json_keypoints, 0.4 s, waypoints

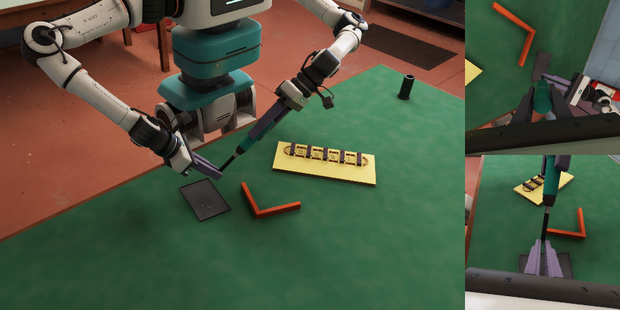R 361 -255 72, 23 65 -72, 94 -34 0, 9. L 399 -145 180, -24 -67 -71, 27 -74 61, 35. Base. Camera 1063 -785 854, -59 50 -63, 63 77 1
{"right": {"points": [332.4, -333.8, 158.1, 347.0, -250.5, 71.8, 374.0, -260.3, 71.7]}, "left": {"points": [428.0, -64.5, 264.7, 406.7, -164.8, 196.7, 392.1, -124.2, 163.3]}, "base": [0.0, 0.0, 0.000]}

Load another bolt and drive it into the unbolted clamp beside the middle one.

{"right": {"points": [340.7, -312.0, 158.8, 354.0, -227.8, 73.0, 381.7, -237.4, 72.9]}, "left": {"points": [463.9, 23.5, 307.6, 449.1, -49.4, 210.8, 439.9, -10.1, 192.7]}}
